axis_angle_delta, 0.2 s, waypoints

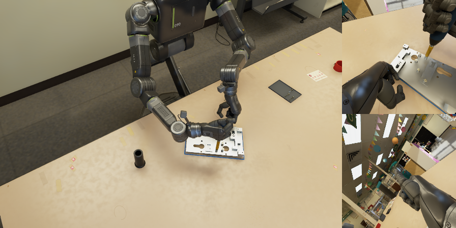R 630 -140 211, -5 99 12, 99 3 16, 0, tips 67 94 79, 21 37 74, 5 33 71, -11 28 65, -28 40 74. L 539 -86 64, -15 -40 -90, -91 -31 28, 5, tips 17 -32 106, 18 -62 108, 6 -43 74, -10 -40 66, -21 -39 59. Base. Camera 1072 -720 1057, -54 35 -77, 54 84 0

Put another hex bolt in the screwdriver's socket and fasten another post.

right position: 0.0 0.0 -0.4; rotation: 0.69 -0.21 0.69 0.6; thumb: -0.2 0.1 0.1; index: 0.1 0.1 -0.4; middle: 0.0 0.2 -0.7; ring: 0.0 0.3 -0.4; little: -0.1 0.1 -0.2
left position: 0.0 -0.1 0.0; rotation: -0.95 -0.14 -0.30 0.3; gripper: 0.6; thumb: 0.0 0.0 0.0; index: 0.1 0.0 0.0; middle: 0.0 0.0 0.0; ring: 0.0 0.0 0.0; little: 0.1 0.0 0.0
base: 0.0 0.0 0.0
